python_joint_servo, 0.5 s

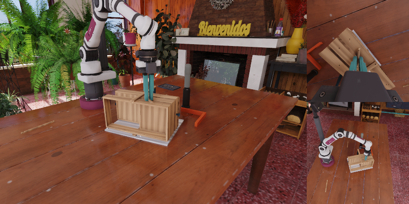R joints 1 38 78 -21 74 1, 474 -10 164, 0 0 -100, -39 -92 0, 6. Camera 954 -446 395, -67 65 -36, 69 72 -1
arm.servo_j([0.021, 0.671, 1.368, -0.363, 1.298, 0.020])
arm.gripper.move(0.006)

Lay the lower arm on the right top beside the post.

arm.servo_j([0.024, 0.671, 1.374, -0.358, 1.287, 0.028])
arm.gripper.move(0.021)
